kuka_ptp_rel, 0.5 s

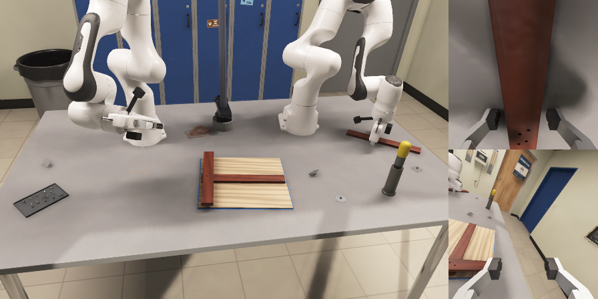R joints -39 -8 19 158 96 90 0, 471 -292 1050, 43 90 1, 78 -38 50, 56. L joints 51 -32 -131 155 -85 26 -130, 209 656 775, -5 1 -100, -78 62 5, 60. Camera 1417 -241 1576, -82 15 -55, 16 99 2

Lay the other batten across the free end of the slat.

L: PTP_REL {A1 -0.08, A2 0.06, A3 -0.02, A4 0.06, A5 -0.20, A6 -0.04, A7 0.08}
L: GRIP(21.7)
